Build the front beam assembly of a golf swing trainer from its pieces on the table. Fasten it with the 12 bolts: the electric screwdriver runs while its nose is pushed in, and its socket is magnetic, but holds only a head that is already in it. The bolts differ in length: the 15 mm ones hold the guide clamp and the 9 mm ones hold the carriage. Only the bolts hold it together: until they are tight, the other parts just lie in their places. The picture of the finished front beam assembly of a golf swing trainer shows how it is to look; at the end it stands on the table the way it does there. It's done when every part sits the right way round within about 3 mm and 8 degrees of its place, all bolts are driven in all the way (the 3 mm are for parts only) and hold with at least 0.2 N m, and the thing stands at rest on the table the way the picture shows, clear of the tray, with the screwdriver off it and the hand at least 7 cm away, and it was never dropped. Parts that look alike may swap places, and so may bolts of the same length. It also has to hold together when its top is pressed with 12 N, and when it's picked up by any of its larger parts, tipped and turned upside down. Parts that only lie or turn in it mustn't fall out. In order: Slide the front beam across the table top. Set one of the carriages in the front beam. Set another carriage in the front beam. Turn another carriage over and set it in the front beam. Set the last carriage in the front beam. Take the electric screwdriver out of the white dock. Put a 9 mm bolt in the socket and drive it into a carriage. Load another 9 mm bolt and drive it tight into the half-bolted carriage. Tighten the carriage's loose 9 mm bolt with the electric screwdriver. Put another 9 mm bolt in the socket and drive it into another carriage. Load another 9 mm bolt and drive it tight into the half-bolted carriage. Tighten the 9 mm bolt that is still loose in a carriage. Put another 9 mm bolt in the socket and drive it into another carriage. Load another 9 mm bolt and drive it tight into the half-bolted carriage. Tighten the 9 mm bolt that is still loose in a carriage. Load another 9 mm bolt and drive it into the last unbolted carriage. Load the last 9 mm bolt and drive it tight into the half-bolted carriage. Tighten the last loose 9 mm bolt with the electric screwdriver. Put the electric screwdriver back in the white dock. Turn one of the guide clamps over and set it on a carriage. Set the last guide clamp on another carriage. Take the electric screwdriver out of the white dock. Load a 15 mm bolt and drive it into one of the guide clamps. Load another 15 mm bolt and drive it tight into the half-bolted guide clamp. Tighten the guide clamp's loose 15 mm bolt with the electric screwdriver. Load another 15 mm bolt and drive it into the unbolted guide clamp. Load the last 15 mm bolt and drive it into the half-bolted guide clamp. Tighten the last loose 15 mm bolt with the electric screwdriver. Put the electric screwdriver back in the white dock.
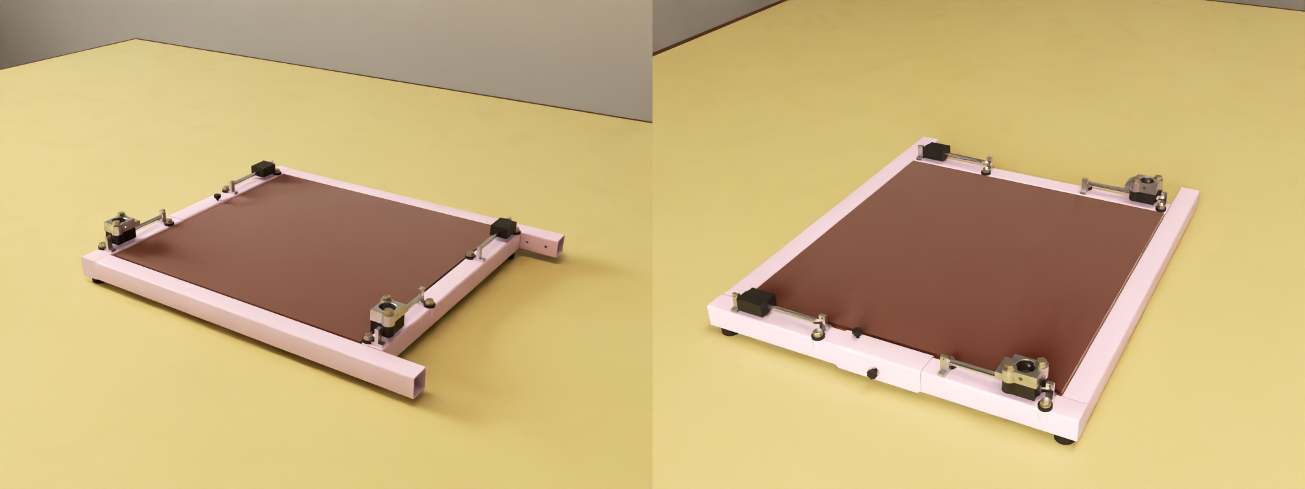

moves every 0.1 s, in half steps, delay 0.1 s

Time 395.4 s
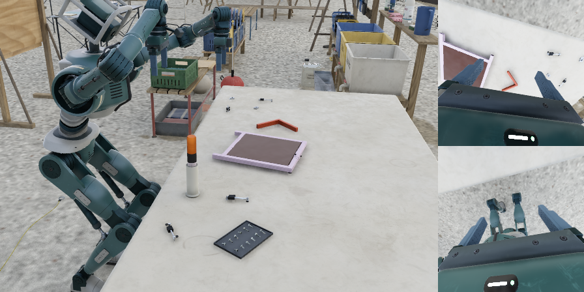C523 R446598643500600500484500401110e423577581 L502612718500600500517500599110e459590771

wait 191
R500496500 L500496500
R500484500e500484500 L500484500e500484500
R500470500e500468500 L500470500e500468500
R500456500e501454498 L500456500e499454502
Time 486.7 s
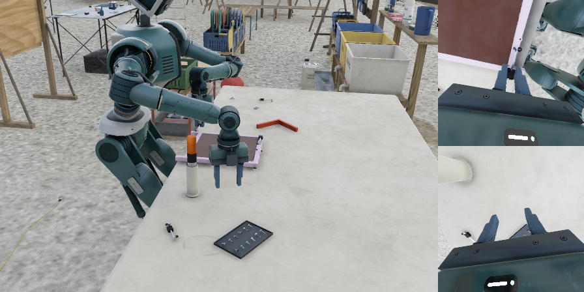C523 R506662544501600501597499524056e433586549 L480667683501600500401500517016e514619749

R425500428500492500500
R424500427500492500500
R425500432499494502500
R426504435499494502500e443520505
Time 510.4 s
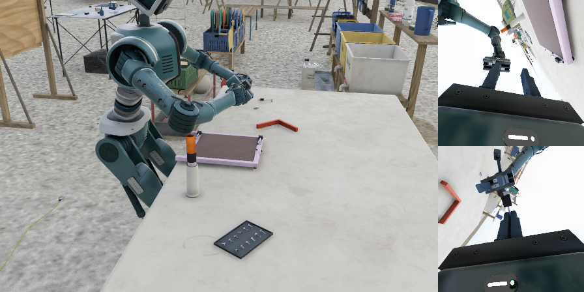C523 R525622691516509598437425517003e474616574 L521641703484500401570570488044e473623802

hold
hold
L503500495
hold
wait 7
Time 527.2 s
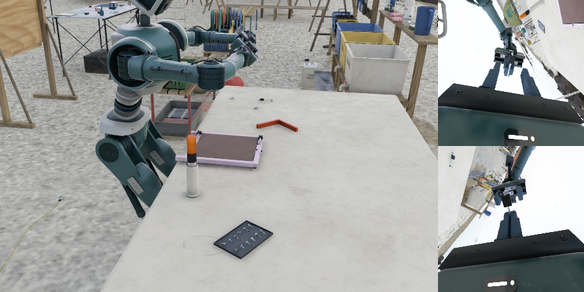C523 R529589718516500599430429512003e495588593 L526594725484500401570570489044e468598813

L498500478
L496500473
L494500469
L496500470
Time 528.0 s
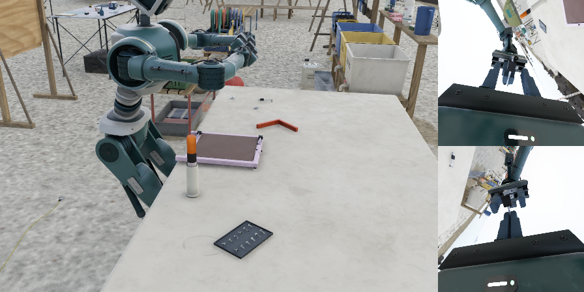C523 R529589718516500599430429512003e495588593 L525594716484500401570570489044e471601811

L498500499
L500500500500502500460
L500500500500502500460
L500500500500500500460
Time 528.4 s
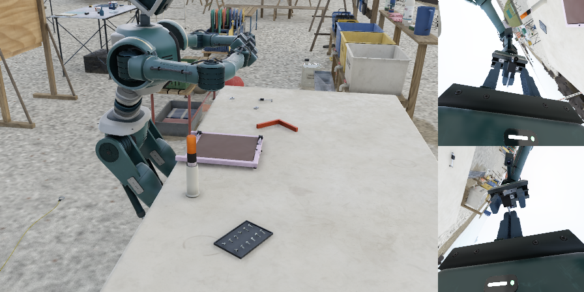C523 R529589718516500599430429512003e495588593 L525594715483500401570570488029e471602811

L500500500500500500466
hold
hold
hold
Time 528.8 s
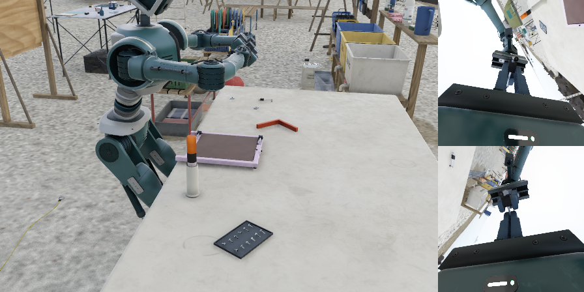C523 R529589718516500599430429512003e495588593 L524594716483500401570570488014e471602811

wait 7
R497500501500498500526
hold
hold
hold
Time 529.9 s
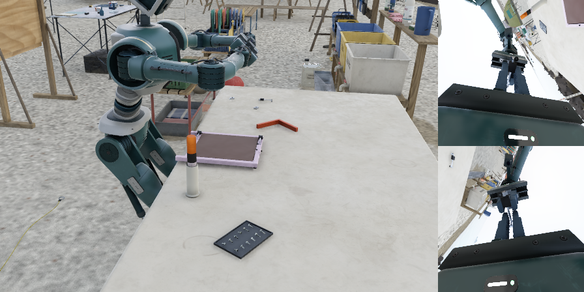C523 R529589718516500599430429511018e495588593 L525594716483500401570570488014e471602811

hold
hold
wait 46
R501500498 L499500502
R501500494 L502500505
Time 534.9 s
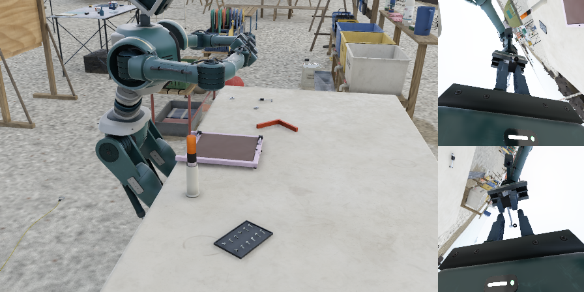C523 R529589718516500599430429511029e495588593 L525594716483500401570570488014e471602811

R498500487 L503500511
R495500475 L504500514
R494500465 L504500514
R492498459 L502500508
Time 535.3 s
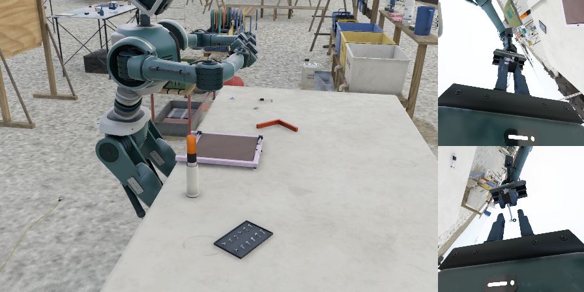C523 R528589713516500599430429511029e492588588 L525594718483500401570570488014e471601811

R494498460 L500500504
R495500468
R495502479
hold
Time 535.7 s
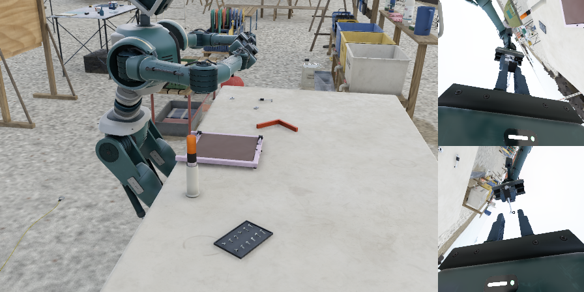C523 R527589706516500599430429511029e489587582 L525594719483500401570570488014e470601812

R499500497
hold
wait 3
B500497500
B500490500
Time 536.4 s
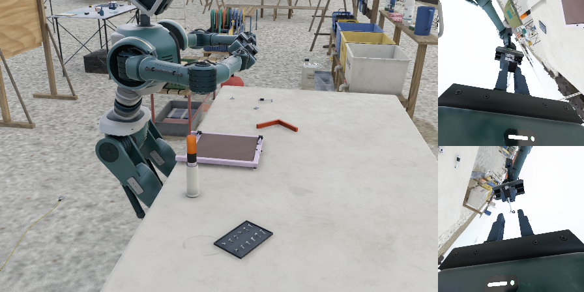C523 R527589705516500599430429511029e488587582 L525594719483500401570570488014e470601811

B500481500
B500475500
B500473500
B500475500
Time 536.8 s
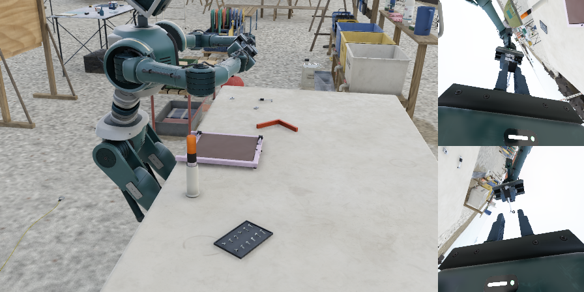C523 R525589695516500599430429511029e487587572 L524594709483500401570570488014e469601802

B500481500
B500490500
hold
hold
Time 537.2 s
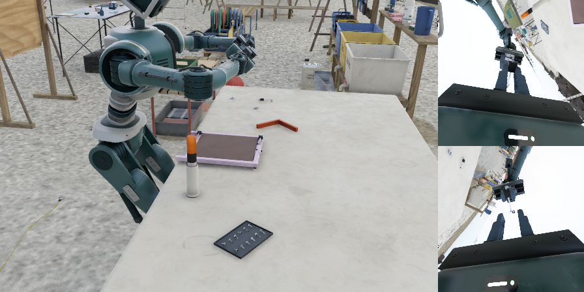C523 R525589690516500599430429511029e486587567 L523594703483500401570570488014e468601796

hold
hold
hold
hold
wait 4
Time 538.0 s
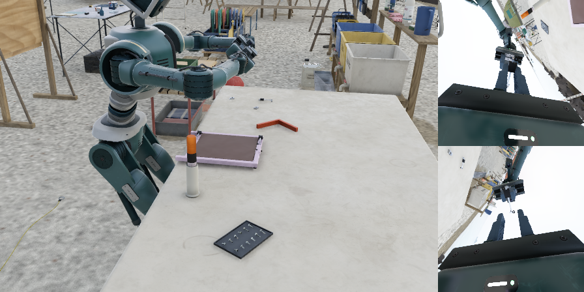C523 R525589690516500599430429511029e486587567 L523594704483500401570570488014e468601797

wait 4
R501500498 L500500500501500498500
R499504490498500499500 L496506495502500492500
R499508477494500499500 L492512489503502481500
R497510455488500498500 L482524479508502464500
R495514434484500496500 L476534469511504447500
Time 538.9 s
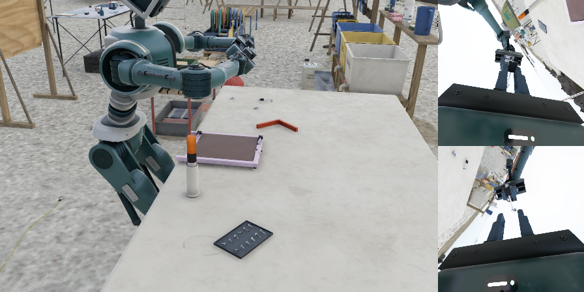C523 R524590685516505599430430515029e483583563 L521597702483506402580559489014e468601797

R496518416480498496500 L469544461514508437500
R496524407475498496500 L467550455516512429500
R495526404475498496500 L467550455515516426500
R492526405475498496500 L468546458516518424500
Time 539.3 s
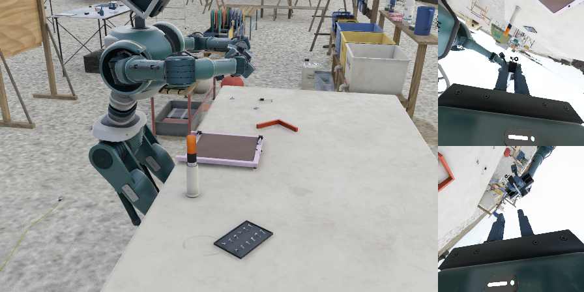C523 R523595666515520597427436525029e471572553 L514607692482525405598514485014e469603796

R493526408475498496500 L471546457517522427500
R493524408475496496500e445462475 L471546457517526430500
R494524406475496496500 L468546458517530432500
R493524403473496495500 L467546460517532432500
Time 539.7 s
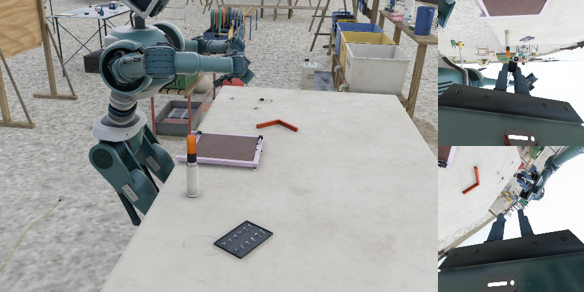C523 R522600646515536592425444534029e458565547 L507617683483545412588466466014e475607792

R492526400473496495500 L466546457518536433500
R491524399475494496500 L468546458519540435500
R493526403474494497500e460520478 L470548459519542440500
R496526402474494497500 L470552459518546442500
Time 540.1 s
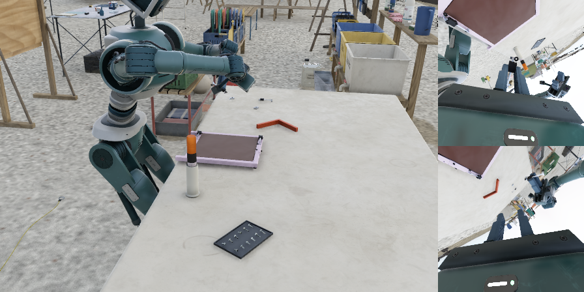C523 R520605625513552584421454541029e448566541 L500627674486564424549438439014e485614784

R499526402475494496500 L470550459519548444500
R497524401475494496500e471522487 L467548460520552447500
R492524400474494497500 L466548459520554447500
R490524401474494497500 L467546460519556451500
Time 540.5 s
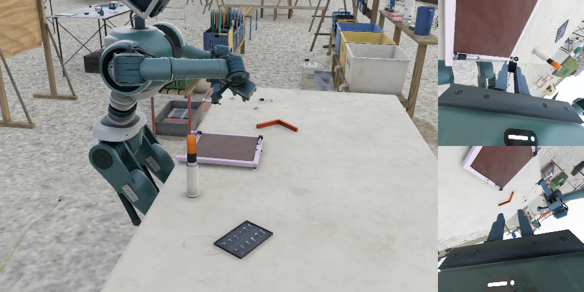C523 R518611604512566574419463545029e441571538 L493638665488579440495439421014e497620769

R494520401474494497500 L468544462521558457500
R497520401476494498500 L468544462522560460500
R496522398476492498500 L469542461521564461500
R494522397476492498500 L468542462522566464500
